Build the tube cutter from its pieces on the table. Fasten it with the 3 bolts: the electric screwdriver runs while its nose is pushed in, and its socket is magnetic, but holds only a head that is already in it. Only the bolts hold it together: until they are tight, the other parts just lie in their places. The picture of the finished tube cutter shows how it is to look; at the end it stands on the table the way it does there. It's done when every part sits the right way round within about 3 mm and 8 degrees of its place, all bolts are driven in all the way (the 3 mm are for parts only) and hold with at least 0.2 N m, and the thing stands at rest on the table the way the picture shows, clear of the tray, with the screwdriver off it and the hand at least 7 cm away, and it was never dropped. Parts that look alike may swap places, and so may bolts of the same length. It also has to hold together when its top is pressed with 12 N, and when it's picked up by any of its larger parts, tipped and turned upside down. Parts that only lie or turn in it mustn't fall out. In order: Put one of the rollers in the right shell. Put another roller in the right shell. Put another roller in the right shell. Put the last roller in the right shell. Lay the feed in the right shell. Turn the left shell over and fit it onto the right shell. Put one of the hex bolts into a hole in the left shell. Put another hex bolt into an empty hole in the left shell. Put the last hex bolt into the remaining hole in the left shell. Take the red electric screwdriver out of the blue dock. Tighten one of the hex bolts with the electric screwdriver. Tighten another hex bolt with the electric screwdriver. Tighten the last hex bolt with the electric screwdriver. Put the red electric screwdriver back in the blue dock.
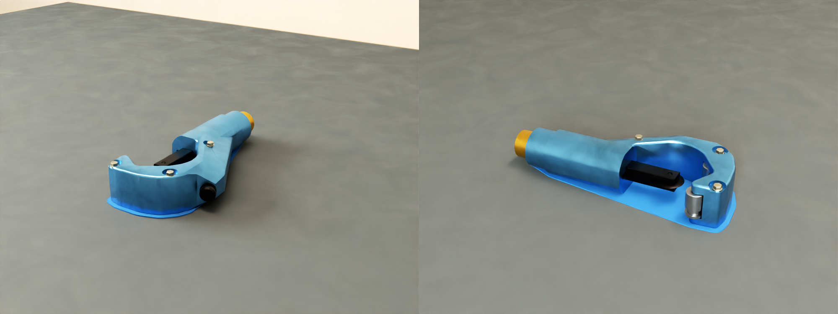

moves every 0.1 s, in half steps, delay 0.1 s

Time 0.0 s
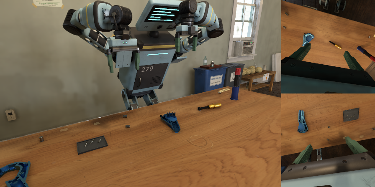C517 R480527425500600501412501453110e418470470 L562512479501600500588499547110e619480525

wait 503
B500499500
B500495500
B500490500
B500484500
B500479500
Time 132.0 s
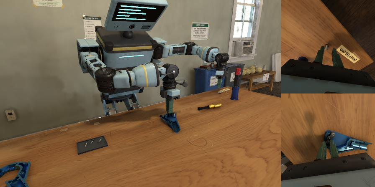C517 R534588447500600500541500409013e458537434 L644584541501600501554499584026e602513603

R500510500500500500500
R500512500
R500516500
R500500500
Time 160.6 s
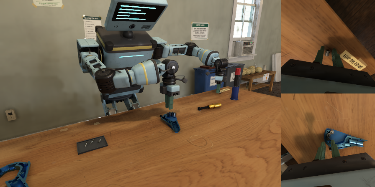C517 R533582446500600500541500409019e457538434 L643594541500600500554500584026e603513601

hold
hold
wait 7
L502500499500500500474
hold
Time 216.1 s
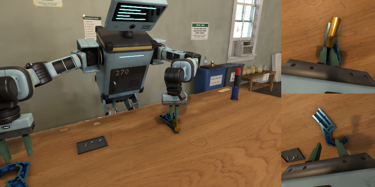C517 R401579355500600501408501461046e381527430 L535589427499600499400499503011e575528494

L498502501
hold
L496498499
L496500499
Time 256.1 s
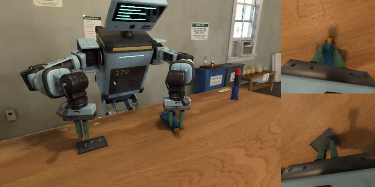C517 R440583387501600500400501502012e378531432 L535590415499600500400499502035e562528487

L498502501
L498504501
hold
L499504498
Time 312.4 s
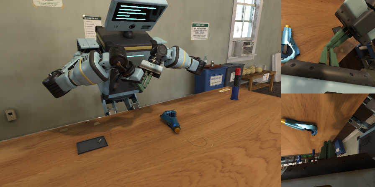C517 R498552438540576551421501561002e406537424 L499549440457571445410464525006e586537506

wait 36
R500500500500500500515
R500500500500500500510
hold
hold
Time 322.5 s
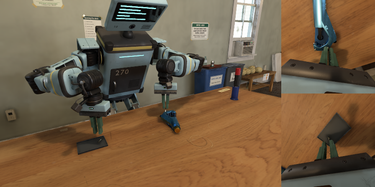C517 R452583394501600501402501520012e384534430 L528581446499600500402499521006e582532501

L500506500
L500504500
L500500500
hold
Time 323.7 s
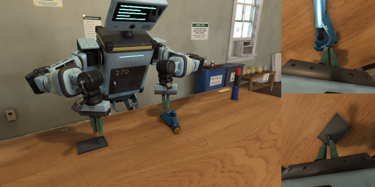C517 R452583394501600501402501520012e384534430 L528582446499600500402499521006e582532501

hold
hold
hold
L500502500
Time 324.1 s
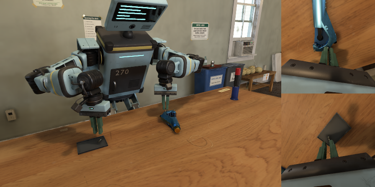C517 R452583394501600501402501520012e384534430 L528582446499600500402499521006e582532501

hold
L500502500
hold
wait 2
Le498508501
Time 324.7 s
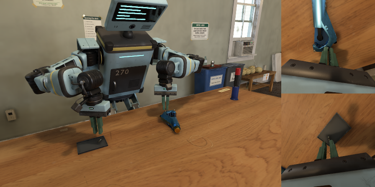C517 R452583394501600501402501520012e384534430 L528583446499600500402499521006e582532501

hold
L500504500
L500508500
L500510500
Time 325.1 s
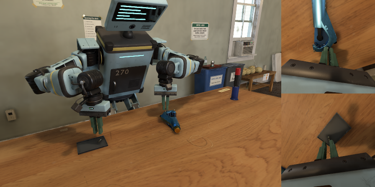C517 R452583395501600501402501520012e384534430 L528583446499600500402499521006e582534501

L500510500
L500510500
L500508500
L500504500
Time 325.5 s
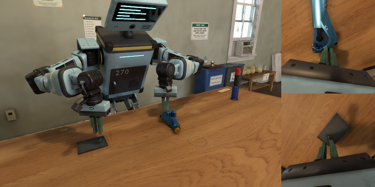C517 R452583394501600501402501520012e384534430 L528585446499600500402499521006e582535501

L500502500
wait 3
L500500500500500500514
L500500500500500500506
hold
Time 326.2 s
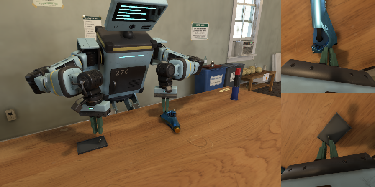C517 R452583395501600501402501520012e384534430 L528586446499600500402499521006e582535501

hold
hold
L500496500
L500488500
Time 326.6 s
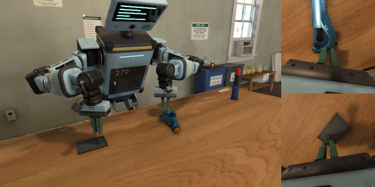C517 R452583394501600501402501520012e384534430 L528586446499600500402499521012e582535501

L500476500
L500468500
L502466499
L502468499
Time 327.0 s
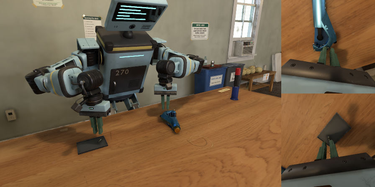C517 R452583394501600501402501520012e384534430 L528582446499600500402499521012e582533501

L500474500
L500482500
hold
hold
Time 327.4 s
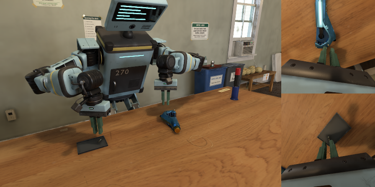C517 R452583395501600501402501520012e384534430 L528576446499600500402499521012e582530500

hold
hold
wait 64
R500502500500500500497
R501508504
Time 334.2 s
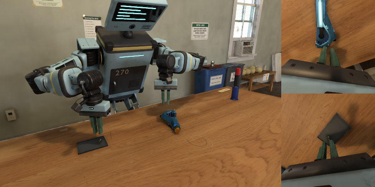C517 R452583394501600501402501520012e384534430 L528576446499600500402499521012e582530500

R500516506
R498524509
R497530511
R497532511500498500500
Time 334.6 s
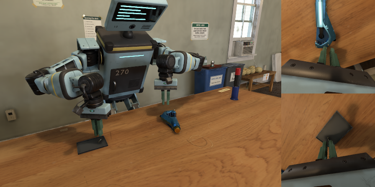C517 R452587396501600501402501520007e383535431 L528576446499600500402499521012e582530500

R498528509
R499524504
R501516502
R501512502
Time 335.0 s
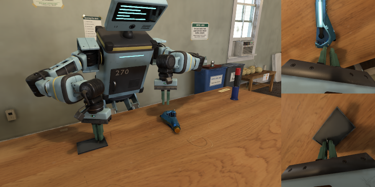C517 R451593397501600501402501519007e382538432 L528576446499600500402499521012e582530500

R500510500
hold
R500504500498500501500
hold
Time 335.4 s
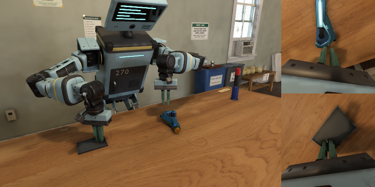C517 R451594398501600501402501519007e383538432 L528576446499600500402499521012e582530500

L500500500
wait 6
R500502500500500500493
hold
hold
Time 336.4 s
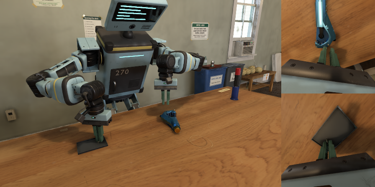C517 R451594398501600500402501519002e382538432 L528576446499600500402499521012e582530500

hold
hold
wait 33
L500500500500500500504
R500500500 L500496500501500502500
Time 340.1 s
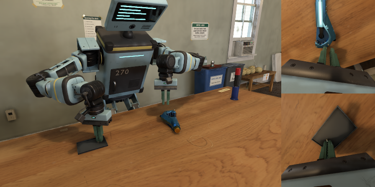C517 R451594398501600500402501519002e382538432 L528576446499600500402499521012e582530500

R500494500 L500492500500502506500
R503484503502498499500 L496478501499506519500
R508474506501494498500 L492462502498510532500
R521466517498486494500 L493446504495514541500
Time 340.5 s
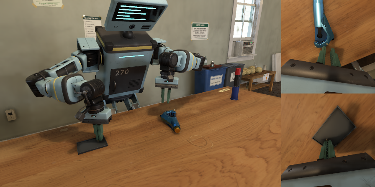C517 R452592398501600501402501518002e382538432 L527572446490599500403490524016e584530502

R537462527499474490500 L491436506492516548500
R549460536498462486500 L491430506491516552500
R558460544497454482500e507490494 L491428505491516552500
R566460552495448481500 L493430504490514548500
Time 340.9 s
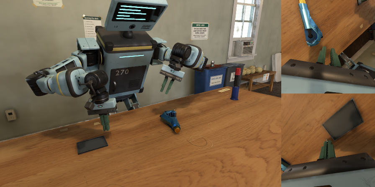C517 R460584404509600500401509496002e383537431 L526558447455589498416459536016e590532509

R571462555494444479500 L495436504491512544500
R575462554492444477500 L499454504492510533500
R574460552490446478500 L501470504495506520500
R574460550486448479500 L501484502497502511500
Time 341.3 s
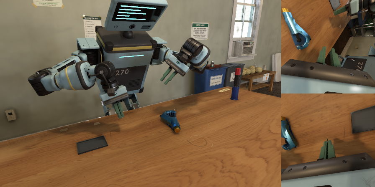C517 R474577414523597501411521460002e387536429 L525546448433574497433441545016e593536513

R572464551484450479500
R571464553483448478500e532500489
R571460555481446476500
R569458554477448477500
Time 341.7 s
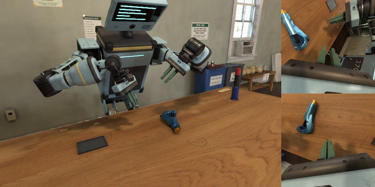C517 R491567427539592502442527423002e395537427 L525544448430571497436439546016e593537514

R568460550475452478500
R569460549475454478500
R569464549473454478500
R563466547473458478500
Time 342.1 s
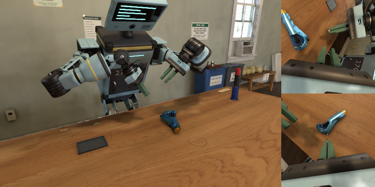C517 R505559437551586503473519406002e404537425 L525544448430571497436439546016e593537514

R556468545476464480500e540494493
R543474536481472484500
R527482524487482491500
R513490511495492495500
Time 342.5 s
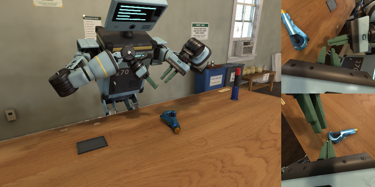C517 R517552447563578504503502400002e413537423 L525544448430571497436439546016e593537514

hold
hold
R499500498500500500500
hold
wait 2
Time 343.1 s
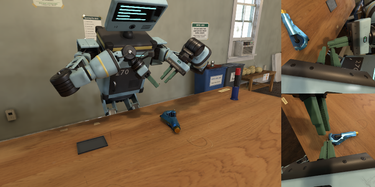C517 R518552447564577504505501400002e415536423 L525544448430571497436439546016e593537514

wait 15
L498502501
L494504500
L491508498502502501500
L487510499
L486514502
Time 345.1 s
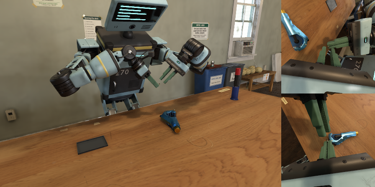C517 R518552447564577504505501400002e415536423 L524545448429571498436438546016e593537514

L486512504
L490508501
L494506500
L496504499
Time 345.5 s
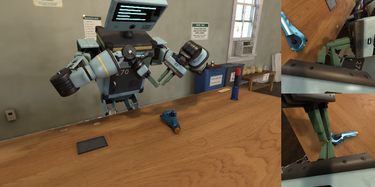C517 R518552447564577504505501400002e415536423 L521548449429571498437438546016e592539513

hold
hold
L500500500500500500484
hold
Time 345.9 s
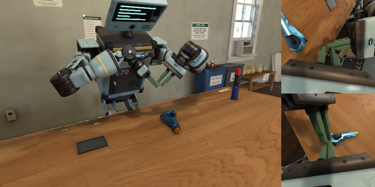C517 R518552447564577504505501400002e415536423 L521548449429571498437438546016e592539513

hold
hold
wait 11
R500502500500500500514
R500502500500500500510
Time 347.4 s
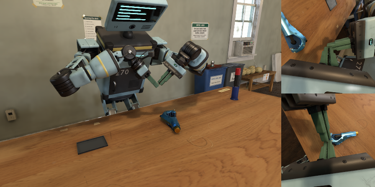C517 R518551447564577504506501400002e415536423 L521548448429571498437438546005e592539513

hold
hold
R500498500
R496496501
R494492502
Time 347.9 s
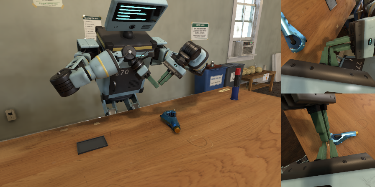C517 R518552447564577504506501400012e415536423 L521548449429571498437438546005e592539513

R487486499
R481480497
R472478495 L501506496499500496500
R464476491 L504516491499500488500
